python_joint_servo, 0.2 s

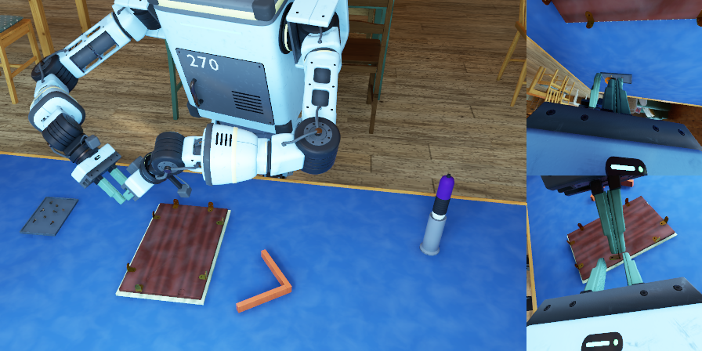R joints 68 43 -64 101 96 -54 129, 463 -80 127, 1 76 -65, 100 -1 0, 31. L joints 83 23 -79 92 87 -55 149, 474 -55 143, -3 -66 -75, 100 -3 -2, 0. Torso joints 461. Base. Camera 1200 628 878, -74 -34 -59, -42 91 0
right.servo_j([1.180, 0.753, -1.117, 1.764, 1.679, -0.945, 2.253])
right.gripper.move(0.031)
left.servo_j([1.456, 0.397, -1.371, 1.603, 1.519, -0.955, 2.598])
left.gripper.move(0.000)
torso.move(0.461)
base.move(0.000, 0.000, 0.000)

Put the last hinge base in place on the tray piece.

right.servo_j([1.184, 0.777, -1.105, 1.779, 1.696, -0.961, 2.245])
left.servo_j([1.463, 0.416, -1.363, 1.612, 1.531, -0.971, 2.596])
